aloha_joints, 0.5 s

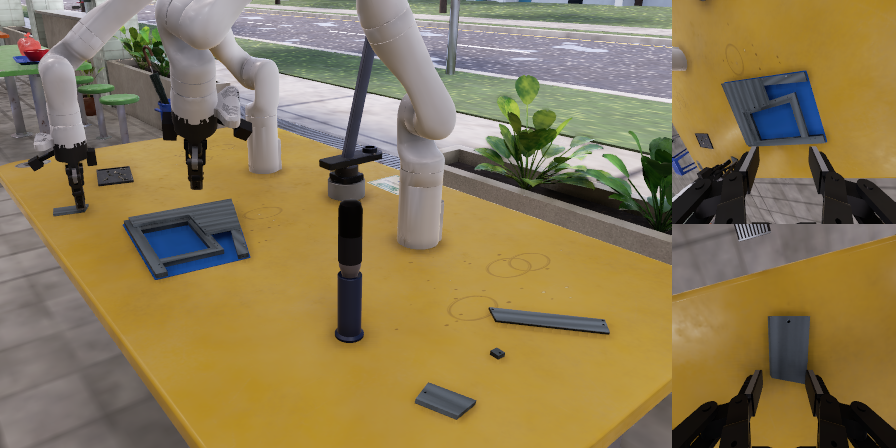R joints 12 49 17 85 -14 48 -6, 600 -318 37, -1 -5 -100, -25 -97 5, 47. L joints 9 31 11 90 -34 74 -136, 498 181 216, -15 -45 -88, 43 77 -47, 54. Camera 914 1144 536, -56 -73 -39, -79 61 0
[0.150, 0.536, 0.199, 1.578, -0.585, 1.283, -2.380, 0.64, 0.217, 0.863, 0.294, 1.491, -0.237, 0.838, -0.108, 0.55]

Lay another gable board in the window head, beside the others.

[0.150, 0.536, 0.199, 1.579, -0.585, 1.283, -2.380, 0.64, 0.223, 0.873, 0.294, 1.504, -0.238, 0.809, -0.112, 0.55]
